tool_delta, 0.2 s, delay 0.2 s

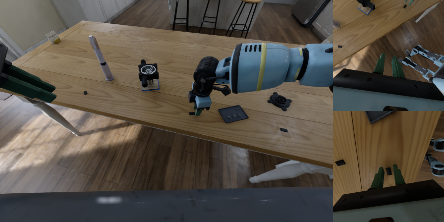R 137 455 335, 5 100 1, 7 1 -100, 26. L -261 198 194, 36 91 22, 52 0 -86, 20. Base. Head -1 54. Camera 1246, 0 81 59, 100 0 0

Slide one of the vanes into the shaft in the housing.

R500498503 B500500500
